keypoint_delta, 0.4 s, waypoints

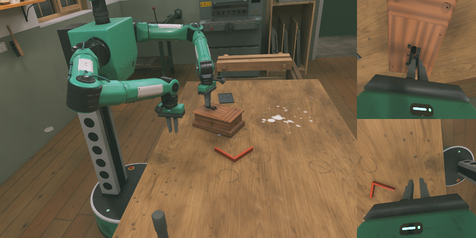R -85 619 1047, 0 100 0, -95 0 30, 17. L 99 666 1374, 0 100 0, -63 1 -78, 7. Base. Camera 801, -5 48 88, 100 10 0

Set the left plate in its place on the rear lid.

R500500500 L500509501504499502496499493 B500500500
